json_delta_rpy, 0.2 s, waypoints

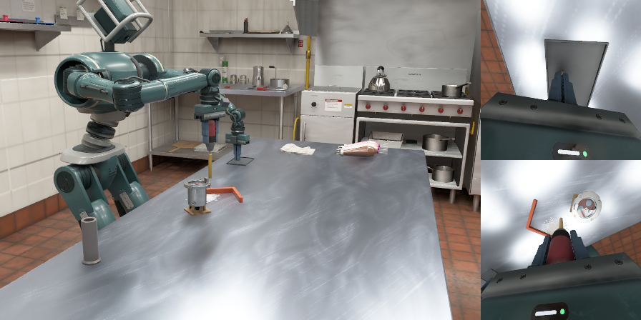R 486 -110 236, 2 -1 -100, -33 -95 0, 36. L 362 540 15, 0 -1 -100, 98 -18 0, 2. Base. Camera 1095 -1598 553, -31 92 -24, 95 32 1

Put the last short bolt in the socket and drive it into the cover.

{"right": {"position": {"x": -0.1, "y": 0.2, "z": 1.8}, "rotation": {"roll": 0.1, "pitch": 0.2, "yaw": 0.4}, "grip": 0.00}, "left": {"position": {"x": 2.5, "y": -7.2, "z": 33.0}, "rotation": {"roll": -0.1, "pitch": -0.1, "yaw": -0.4}, "grip": 0.03}, "base": {"forward": 0.4, "left": -0.1, "turn_left": 0.0}}
